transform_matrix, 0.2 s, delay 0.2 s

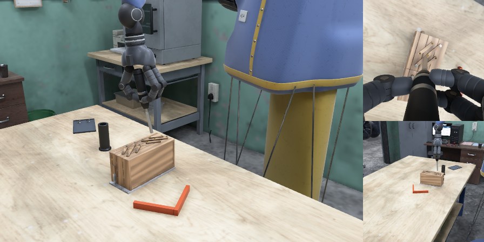R 609 91 246, -8 11 -99, -62 77 14, 16, tips 0 -24 159, 15 16 158, -15 13 160. Base. Camera 939 1100 593, -39 -85 -37, -91 41 0
matrix: -0.780 -0.621 -0.078 0.609 -0.626 0.772 0.112 0.091 -0.009 0.136 -0.991 0.246; gripper: 0.016; thumb: 0.000 -0.024 0.159; index: 0.015 0.016 0.158; middle: -0.015 0.013 0.160
base: 0.000 0.000 0.000

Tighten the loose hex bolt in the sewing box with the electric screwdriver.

matrix: -0.561 -0.826 -0.048 0.594 -0.825 0.553 0.121 0.096 -0.074 0.107 -0.991 0.248; gripper: 0.000; thumb: 0.000 -0.011 0.152; index: 0.015 0.006 0.153; middle: -0.015 0.006 0.156
